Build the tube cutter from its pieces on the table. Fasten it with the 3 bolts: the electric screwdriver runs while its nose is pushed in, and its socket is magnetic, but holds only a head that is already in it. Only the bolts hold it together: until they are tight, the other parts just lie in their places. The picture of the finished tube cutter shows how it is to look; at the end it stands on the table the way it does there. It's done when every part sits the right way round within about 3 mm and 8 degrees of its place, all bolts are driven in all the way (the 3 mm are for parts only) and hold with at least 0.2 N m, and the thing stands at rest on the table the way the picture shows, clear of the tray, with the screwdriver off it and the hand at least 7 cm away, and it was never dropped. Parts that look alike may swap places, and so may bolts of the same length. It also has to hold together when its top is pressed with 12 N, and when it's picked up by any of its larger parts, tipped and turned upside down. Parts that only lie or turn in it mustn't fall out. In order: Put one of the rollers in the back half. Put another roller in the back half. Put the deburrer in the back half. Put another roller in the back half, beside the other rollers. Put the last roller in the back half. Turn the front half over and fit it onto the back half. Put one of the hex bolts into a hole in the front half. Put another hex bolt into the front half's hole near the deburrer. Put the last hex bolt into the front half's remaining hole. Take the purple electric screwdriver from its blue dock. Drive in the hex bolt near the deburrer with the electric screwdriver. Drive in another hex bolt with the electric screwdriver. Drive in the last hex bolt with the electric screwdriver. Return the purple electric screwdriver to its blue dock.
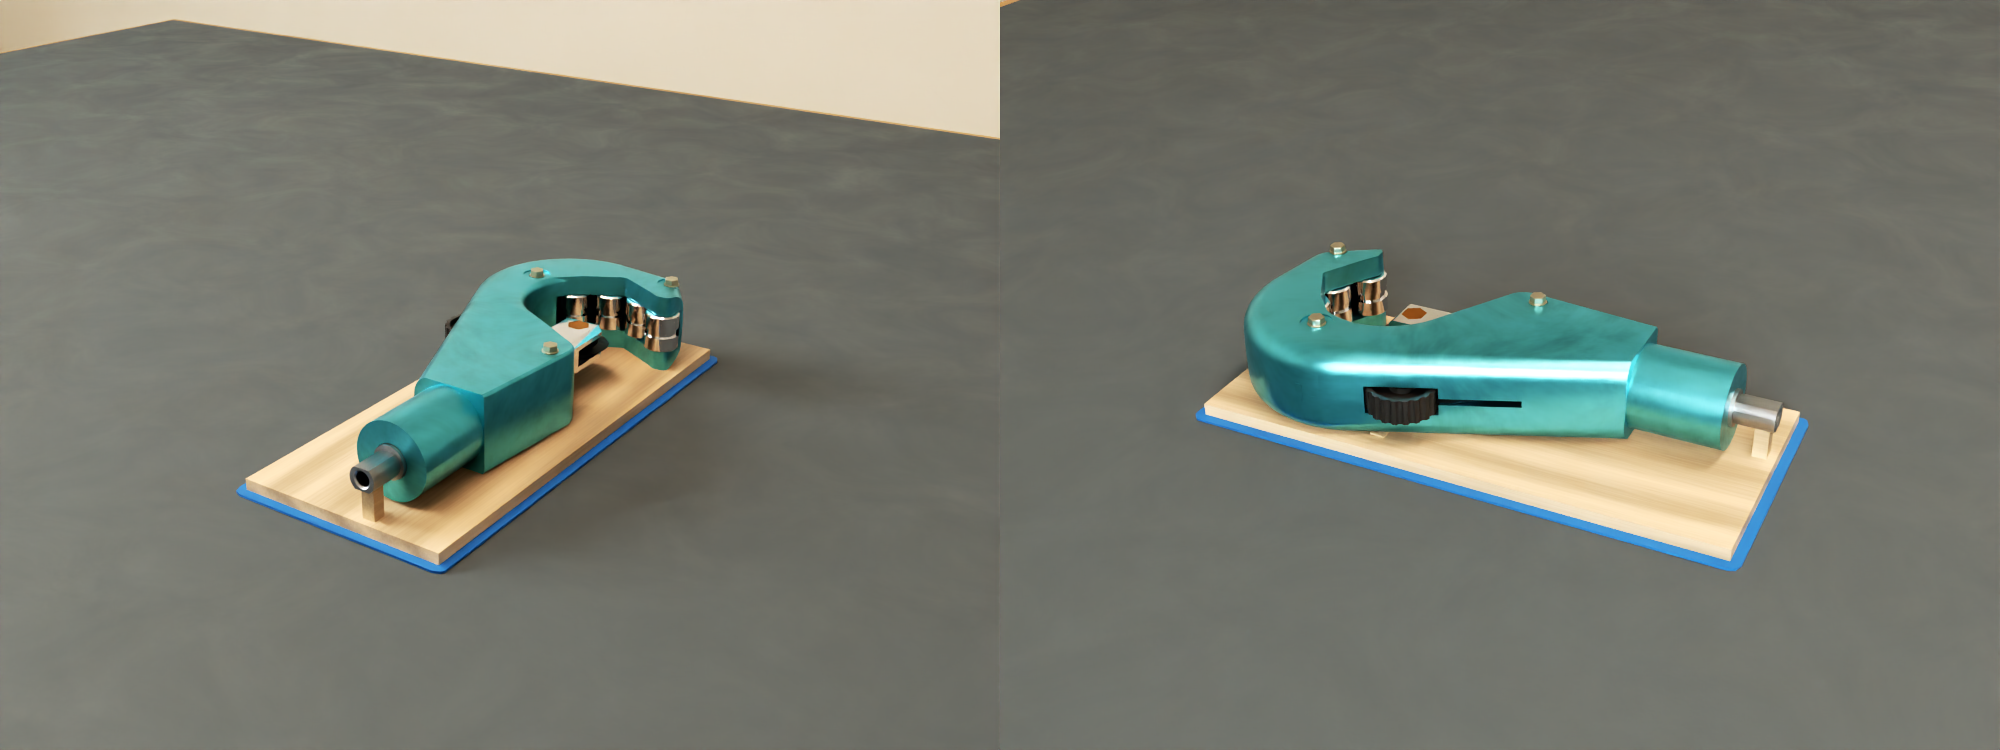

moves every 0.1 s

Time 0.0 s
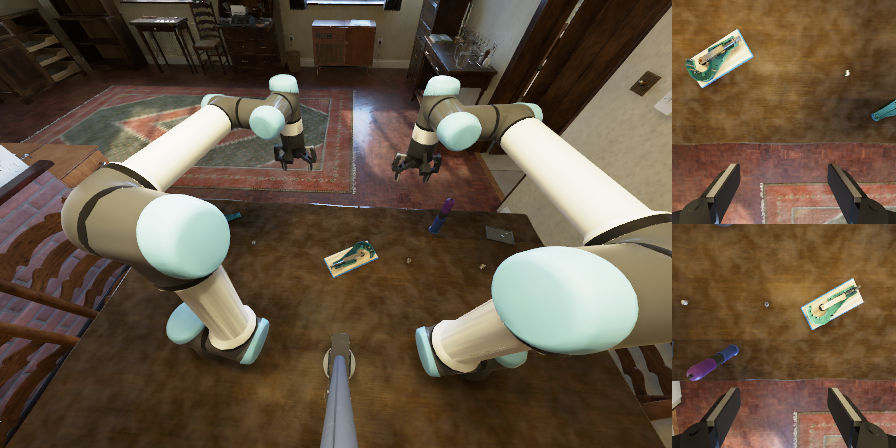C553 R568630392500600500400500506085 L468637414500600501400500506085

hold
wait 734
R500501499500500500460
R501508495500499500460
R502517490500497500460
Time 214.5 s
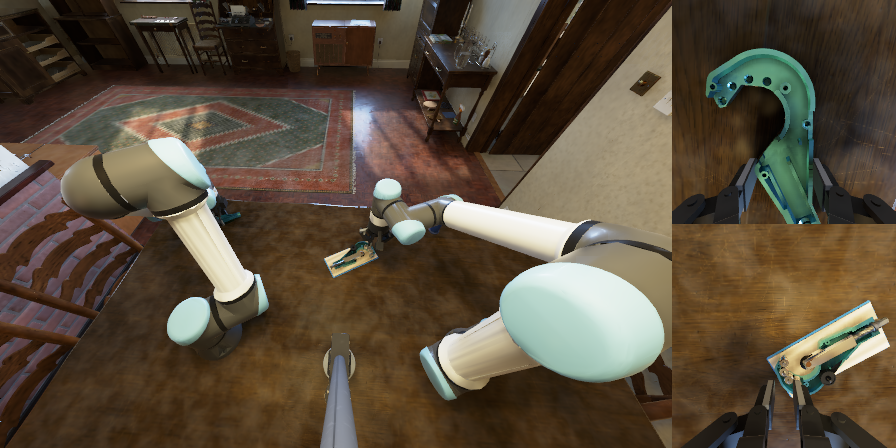C553 R542687365500600500400500507020 L368711414499600500492500600056

L500500500500500500490
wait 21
R500500500500500500526
R499499502499501501500 L500494500
R498498505497502502500 L501484501
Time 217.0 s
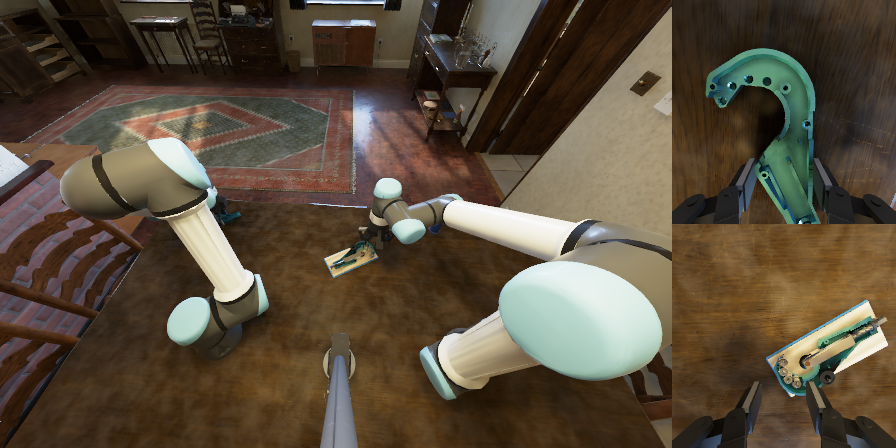C553 R542687365499600499400499508045 L368709414499600500492500600056

R498496509495504504500 L508471501502499499500
R497493513492506506500 L517462500504498497500
R497491516490508507500 L530464498507496494500
R496491517489508507500 L542473496510495491500
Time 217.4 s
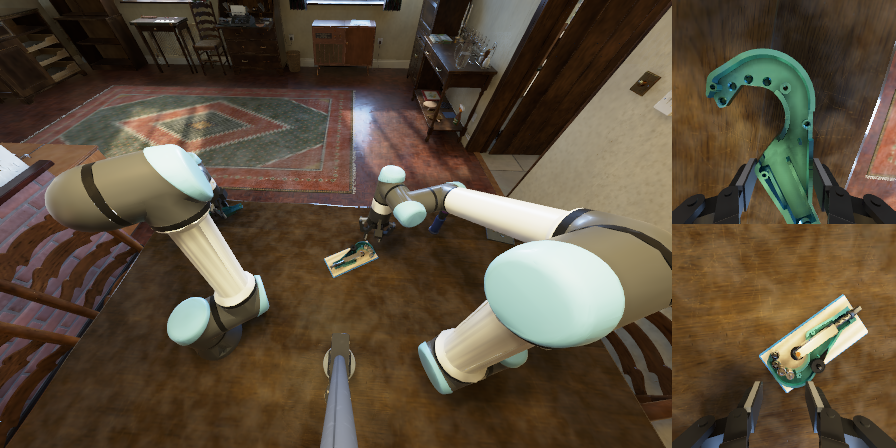C553 R540684371490599487402492519046 L378695413505599509487492599056

R496492517488509507500 L549478495511494489500
R497492518488509507500 L549480493511494488500
R497492518488508507500 L547482493512494488500
R497492518487508507500 L547483494512494488500
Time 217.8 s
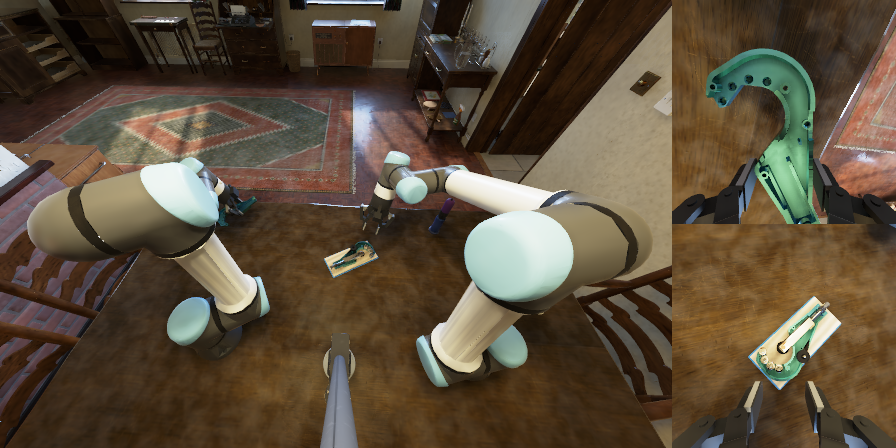C553 R539680379477593471406487533046 L399687411520594528475478594056

R497492517487508506500 L548484494511494487500
R496491517487507506500 L548483493511495487500
R496491517487507505500 L550483493511495486500
R497492517486507505500 L551483493511495486500
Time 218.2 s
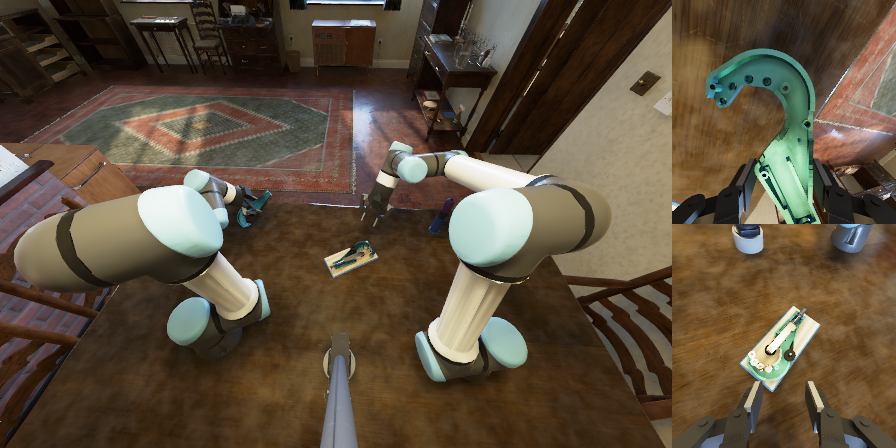C553 R537676386466584457412488546046 L421680408534583545462469587056

R496492516486507505500 L550484493511495486500
R496492516486507505500 L547484492510496486500
R496491517486506504500 L549483491510496485500
R496490517485506504500 L551481492510496485500
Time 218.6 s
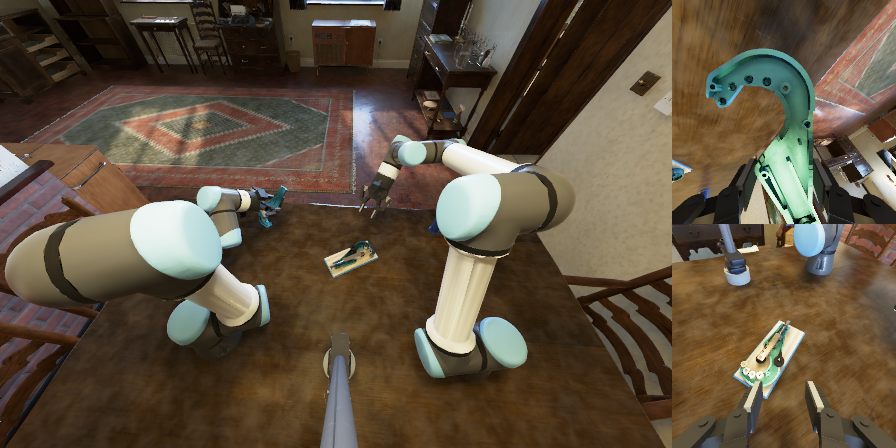C553 R535672394457571445418494557046 L443672404545567559449465579056

R495490516485506504500 L551481493511497485500
R497492517485505504500 L551482492511497485500
R497492517485505504500 L550483492510497484500
R497492516485505503500 L547483494510498484500
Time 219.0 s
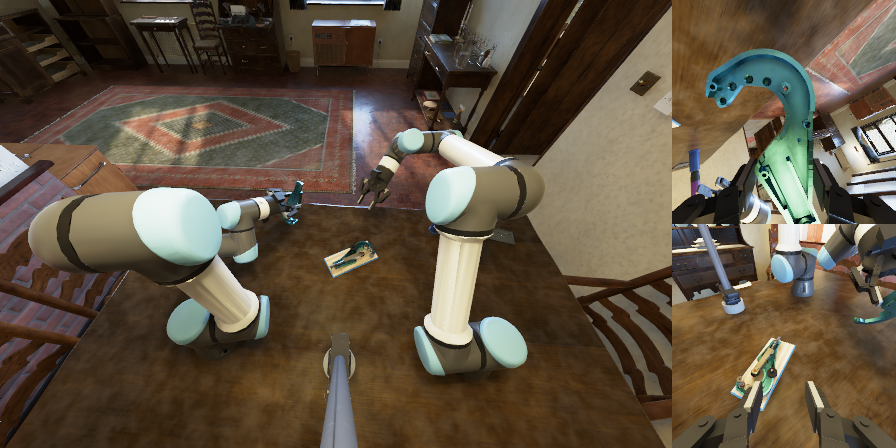C553 R533668401448556435423503564046 L464664401554547570437467570056

R496491516484504503500 L546483494510499484500
R496491517484504503500 L548481492510499484500
R497491516484504503500 L549481492510499484500
R497492515484503503500 L550482493510499484500
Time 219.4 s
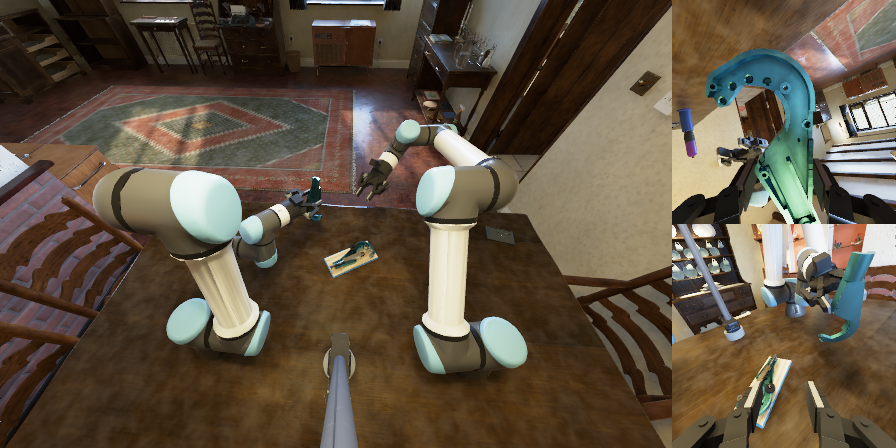C553 R532664408442538428427516567046 L485656398560523577428473564056

R496493514484502503500 L550483493510499484500
R495493512484502503500 L550483491510500484500
R492494508485502503500 L550483490510500484500
R489495502487501502500 L547485492509500484500
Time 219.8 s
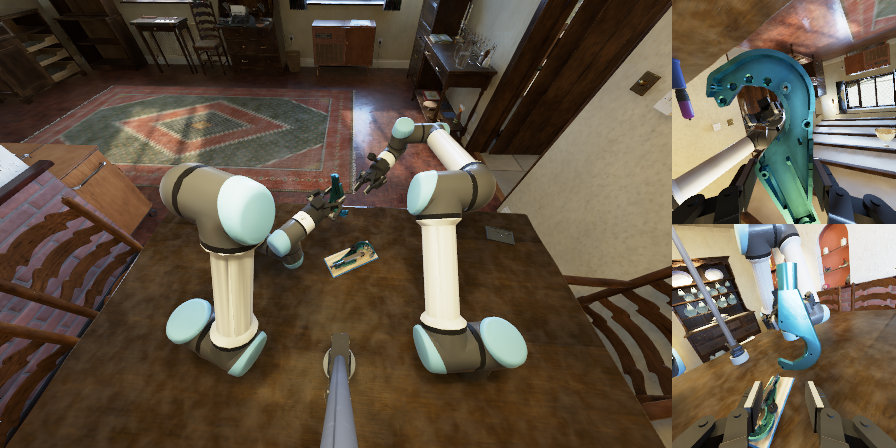C553 R529661413439520423429528564046 L507648395562498579423482561056

R487498496491500502500 L538488494508500487500
R488501492495500502500 L529491494506500491500
R492501493 L516494496503500495500
R497500497 L506498499
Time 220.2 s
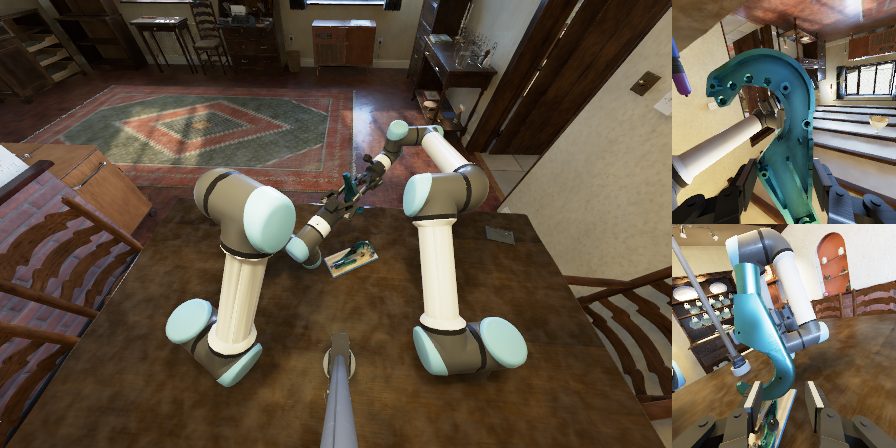C553 R525660410439514422428531562046 L518645393561486578421487559056

L501500500
hold
hold
hold
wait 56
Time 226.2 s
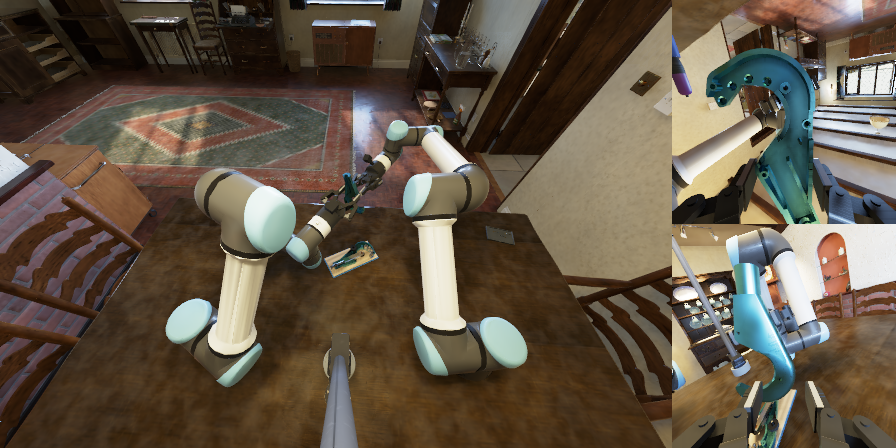C553 R525660410439514422428531562046 L518645393561486578421487559056

R498501498
R494502493
R490502488499500499500
R487502484
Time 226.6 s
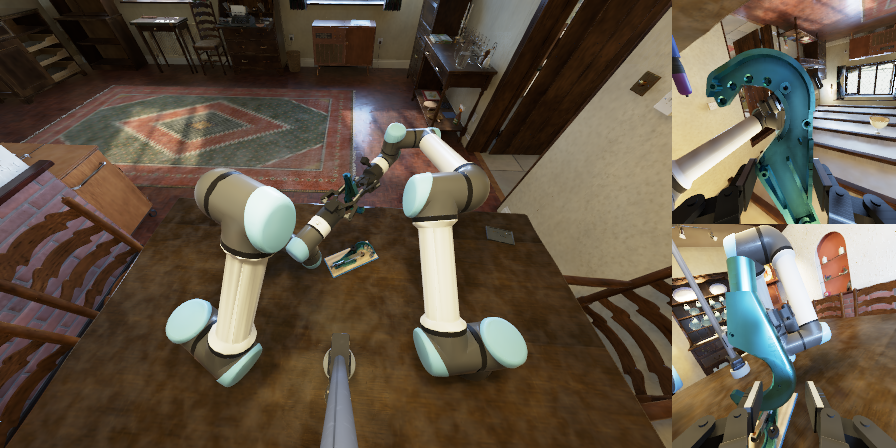C553 R522661407439514422428532562046 L517645393561486578421487559056

R488503485500501500500
R492502489
R495501493
R495501495
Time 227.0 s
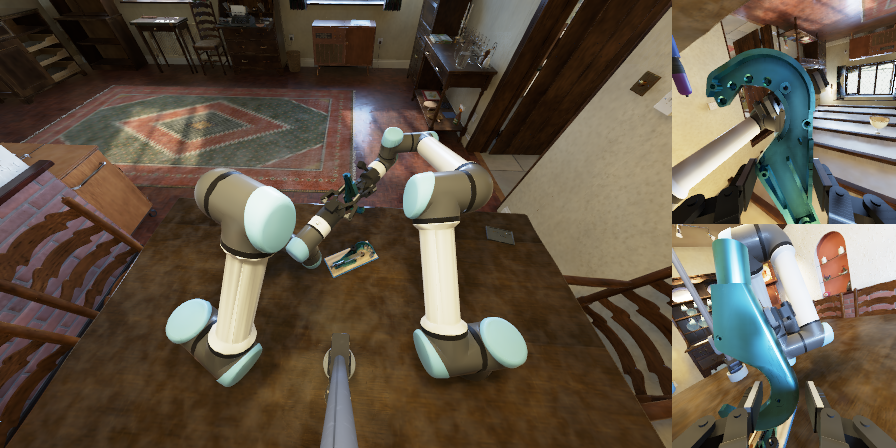C553 R518662402438513423429532563046 L517645393561486578421487559056

R496500496
R498500498
R500500499500500500460
R500500500500500500460
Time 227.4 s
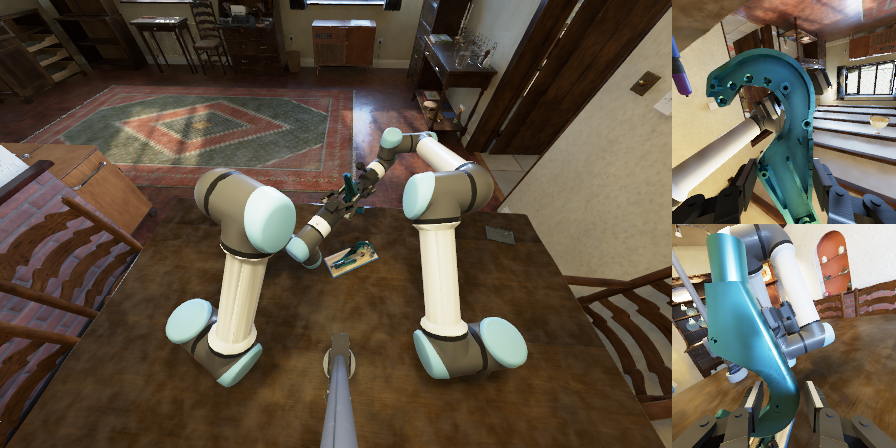C553 R517662401438514423429532563044 L517645393561486578421487559056

R500500500500500500460
R500500500500500500490 L500500500501501500500
R500500500500500500490
R501500500500500500490
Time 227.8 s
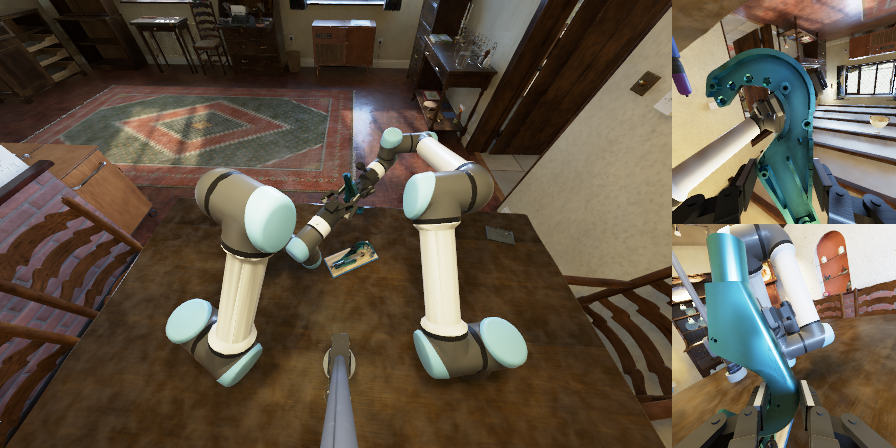C553 R517662401438514423429532563032 L517645393561485578421487559056

hold
R500500500 L500499500
hold
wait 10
L500500500500500500514
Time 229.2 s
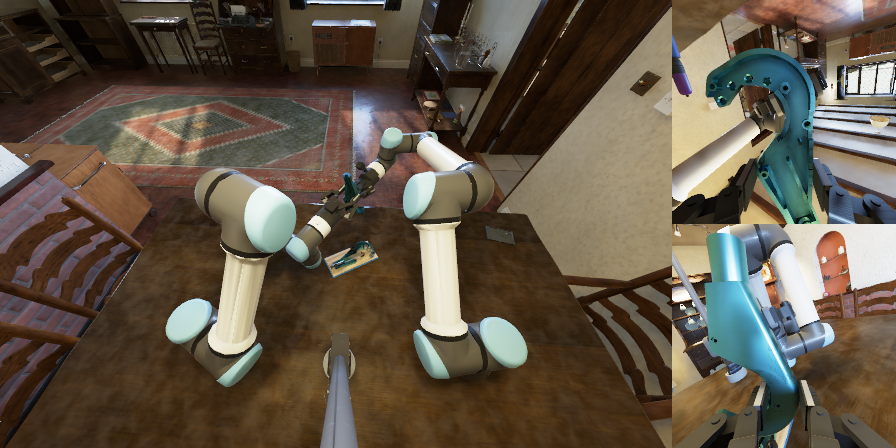C553 R517662401438514423429532563032 L517645393561486578421487560056

L500500500500500500509
hold
hold
hold
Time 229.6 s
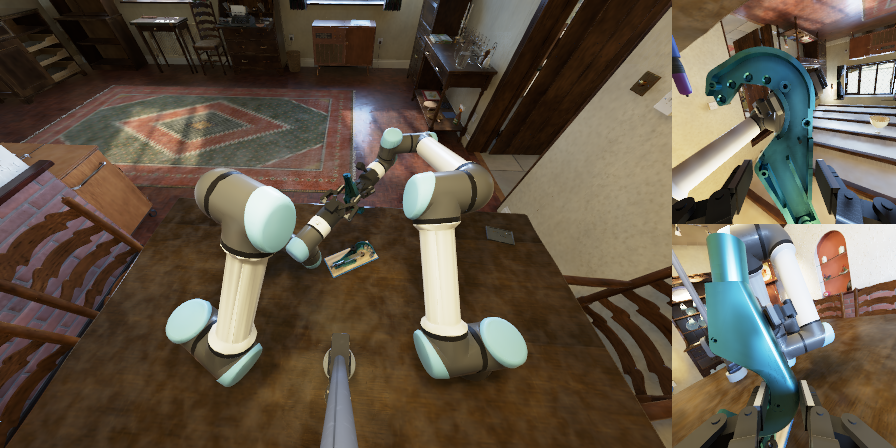C553 R517663401438514423429532563032 L517645393561485578421487559065

R504499505500500499500 L498500496
R510498511 L495501492
R514500511503500497500 L491501489499500501500
R514503505506500493500 L487501489497500502500
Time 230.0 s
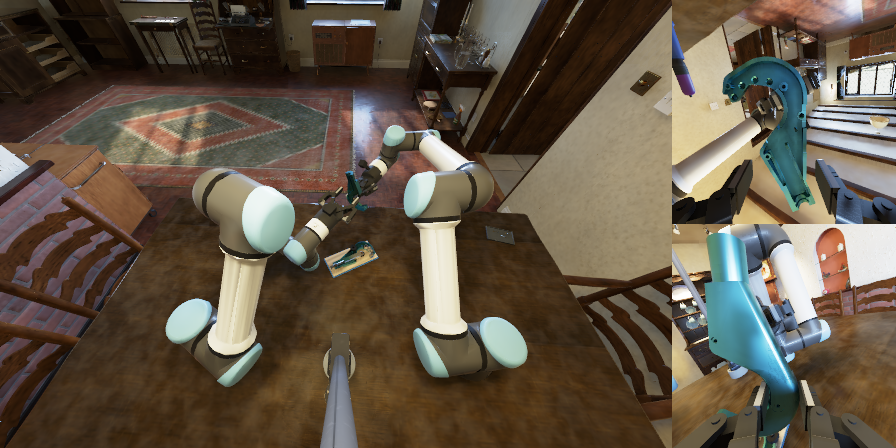C552 R514661410437516424430532564032 L510644396562486577421487560065

R512507496509501490500 L486500491494500505500
R510511489512501488500 L485499493492500507500
R507511485513501487500 L486499495490500507500
R507510483514501486500 L487499496489500508500
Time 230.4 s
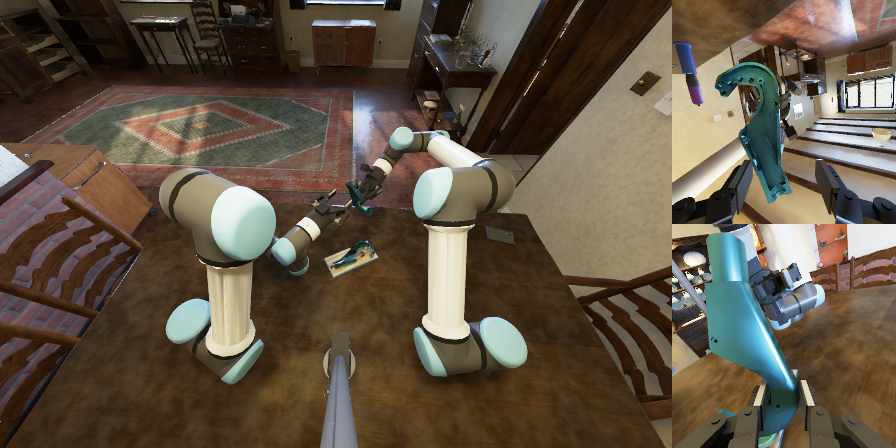C553 R525666402441535427435533568032 L510646387562498579422486561065

R507510483514501486500 L488499499489500509500
R506510482514501487500 L489499499490500509500
R505511482513501487500 L490499500490500508500
R505513483514501487500 L489497500489500508500
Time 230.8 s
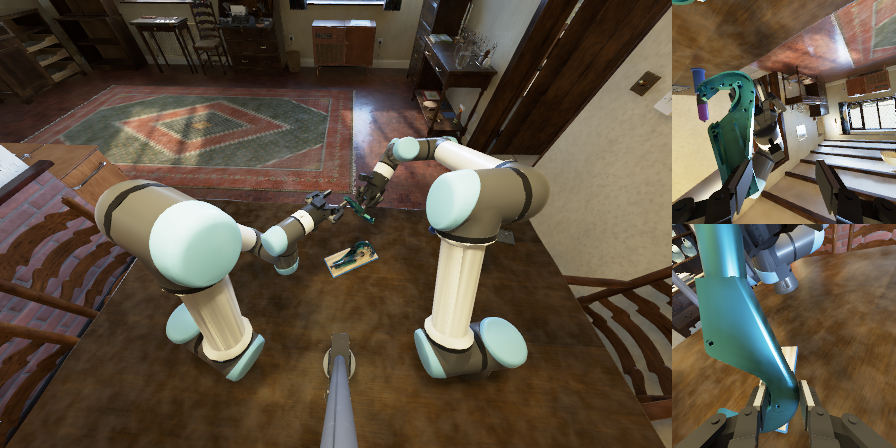C553 R528672393450561438444531576033 L505646386561520577424487563065

R506514484515500487500 L489496500489499508500
R506514484514501487500 L490498499489499508500
R506512484514502487500 L490498499490500509500
R506511484514502487500 L490497499490500509500
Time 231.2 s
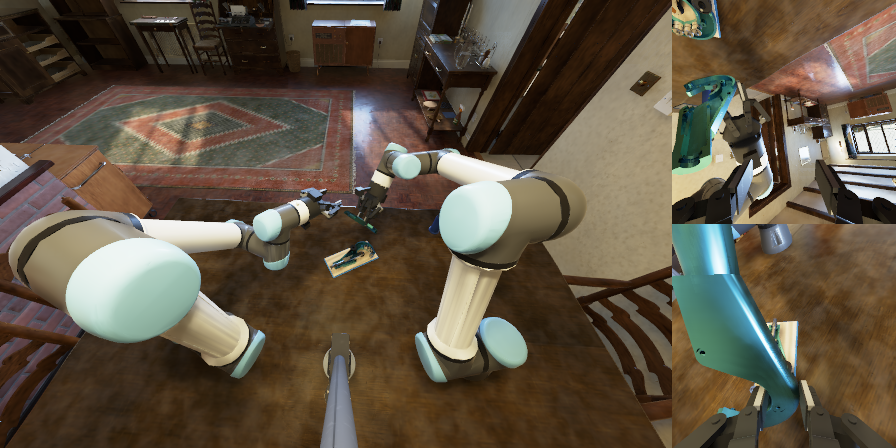C553 R531678386463581454450524583032 L500645386557538572425487565065

R507510483514502488500 L491498500489499508500
R507511483513501488500 L491499500489499508500
R507511484513501488500 L490498499490500509500
R506511484513502488500 L489498499490500509500
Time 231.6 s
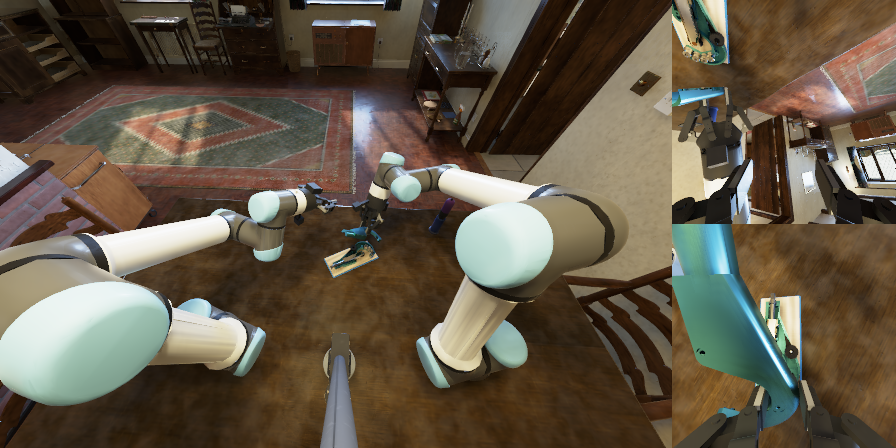C553 R534684379478593472456516588032 L496644386551556565427489567065

R506511484513502488500 L489497500490500508500
R506512484513502489500 L490498500490500508500
R505516485512502490500 L491498500490500508500
R505522485511502490500 L492498500491499508500
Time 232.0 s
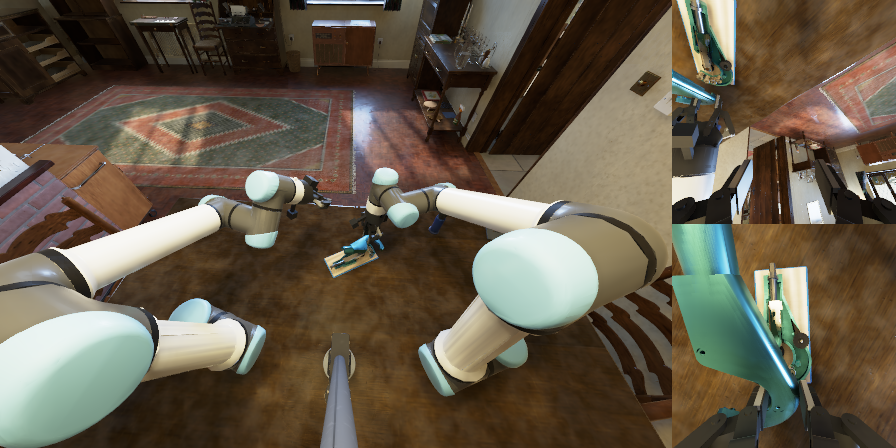C553 R537690372493599492461505592032 L491643386544570556428491569065

R504523489508501493500 L494498500493499506500
R501520494504500497500 L496499499496500504500
R500512497501500499500 L498500499498500502500
hold
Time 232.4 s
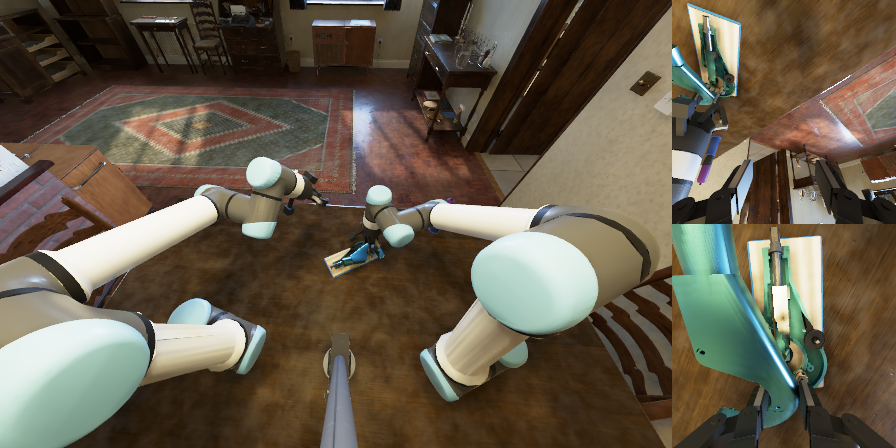C553 R538698369500600500462500593032 L490643386539577551429491569065

R500500500
hold
hold
hold
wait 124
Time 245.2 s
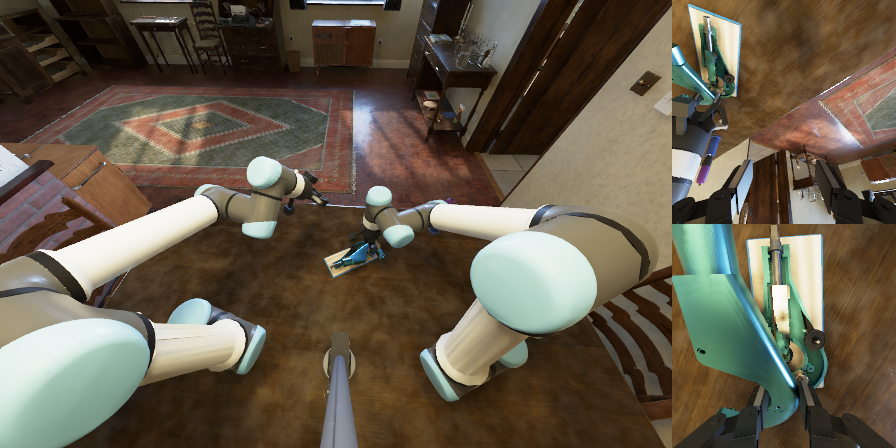C553 R538699369500600500462500593032 L490643386539577551428491569065

hold
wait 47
R500500500501500498500
R499500500503499496500
R499500500504499493500
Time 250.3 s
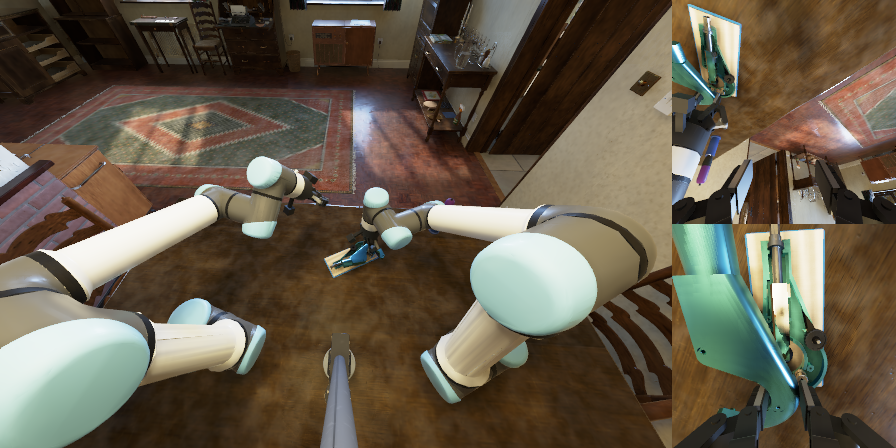C553 R538699369503600502461499592032 L490643386539577551428491569065

R499500500505499491500
R499500500506499491500
R499500500506499491500
R500501499505499491500
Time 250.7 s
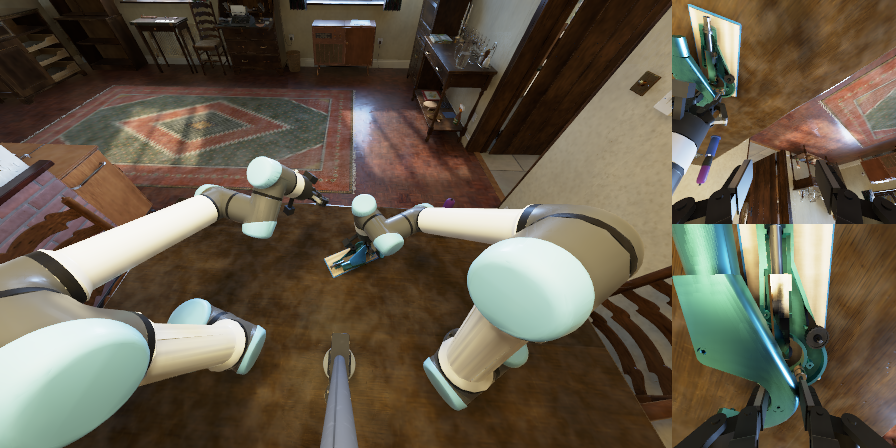C553 R537699369516598511460497591032 L490643386539577551428491569065

R500500499504499492500
R499499500503499496500
R499499500501500499500
hold
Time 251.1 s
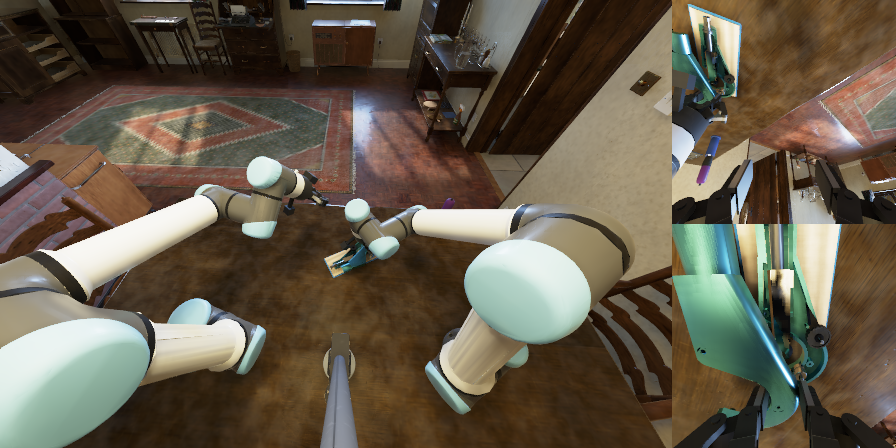C553 R537699369523596515459496591032 L490643386539577551428491569065

hold
hold
hold
hold
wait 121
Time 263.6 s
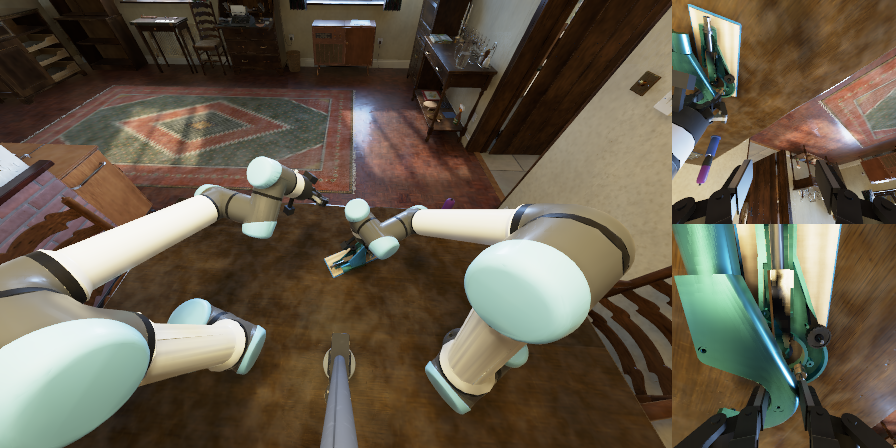C553 R537699369523596515459496591032 L490643386539577551428491569065

hold
hold
hold
hold
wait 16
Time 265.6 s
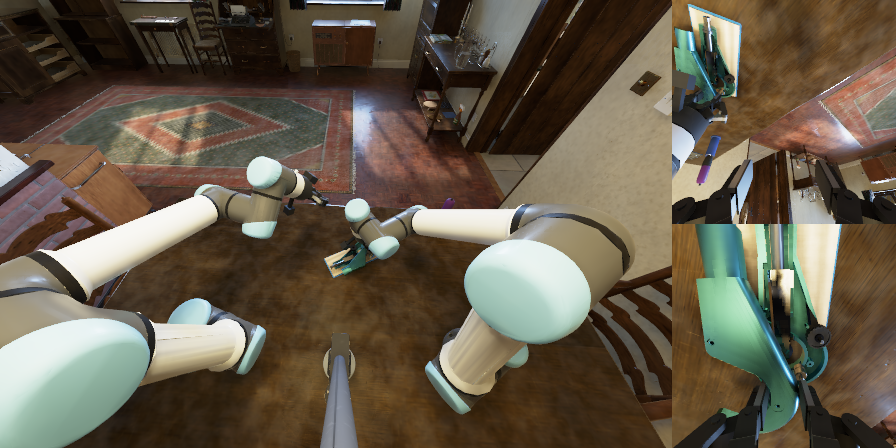C553 R537699369523596515459496591032 L490643386539577551428491569065

hold
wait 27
R498500502
R492501507
R486502513
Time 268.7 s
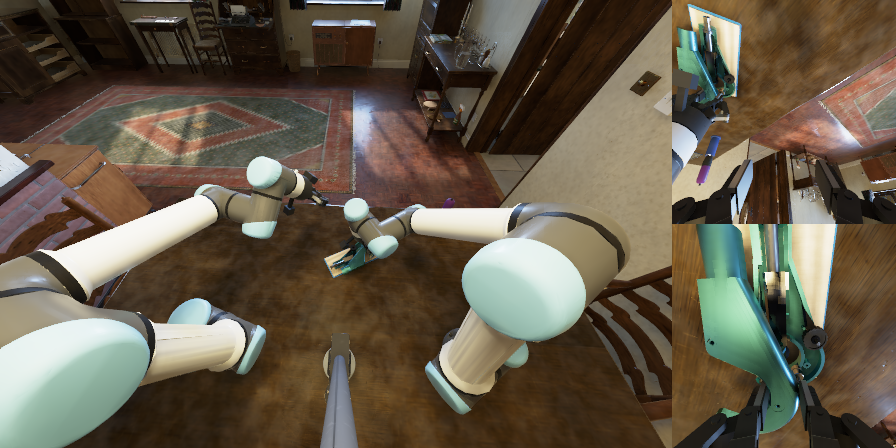C553 R536700370523596515459496591032 L490643386539577551428491569065

R482502517499500501500
R483504518
R490509511
R497511503
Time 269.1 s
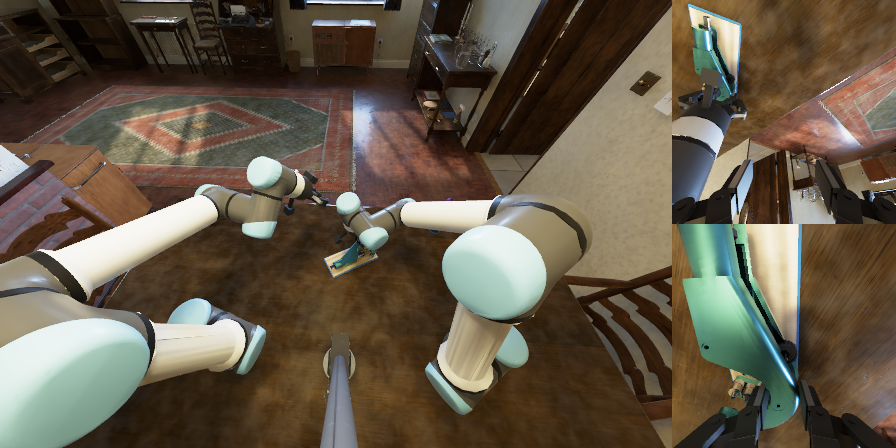C553 R529702376522597513459497591033 L490643386539577551428491569065

hold
hold
hold
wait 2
R500501500
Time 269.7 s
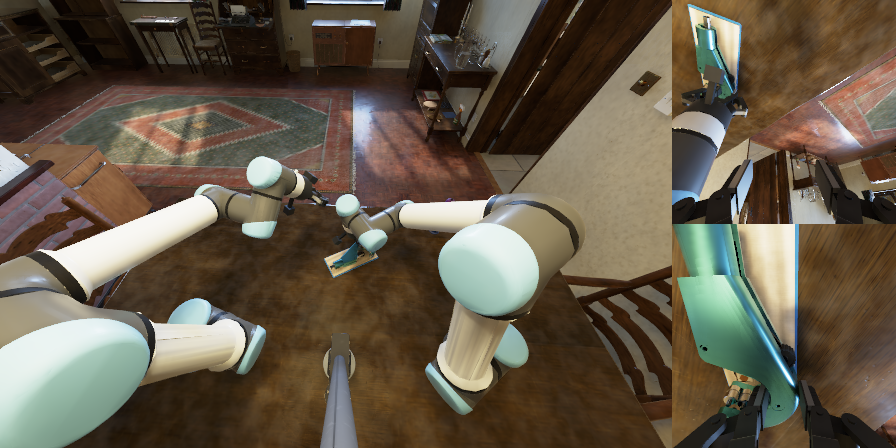C553 R529703376522596514459496591032 L489643386539577551428491569065

R500502500
R500503499
R501504499
R501505499
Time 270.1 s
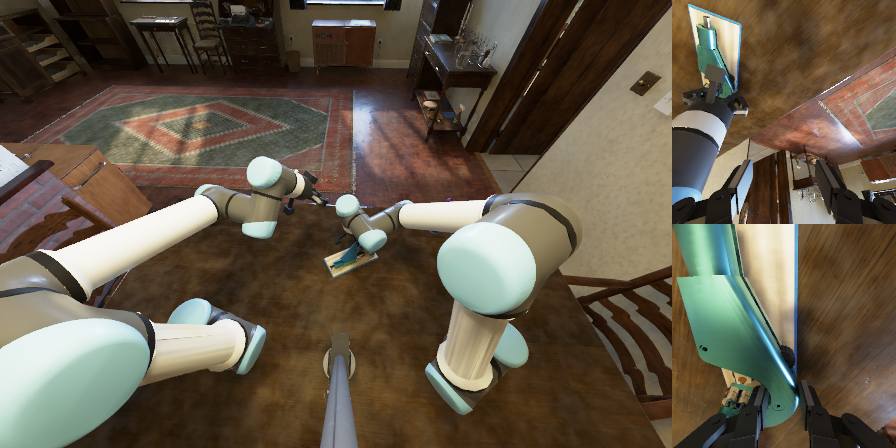C553 R529704377522596514459496591032 L490643386539577551428491569065

R500504499
R500504499
R500504499
R500505499
